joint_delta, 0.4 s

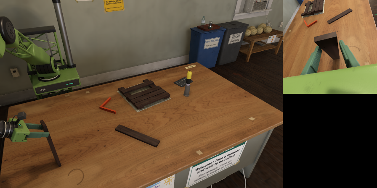R joints 14 48 78 45 90 44, 919 -41 240, -23 78 -58, 96 28 0, 54. Torso joints 569. Base. Camera 1696 81 876, -75 35 -56, 43 90 -1

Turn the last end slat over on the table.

R499499501499498500483 B500500500
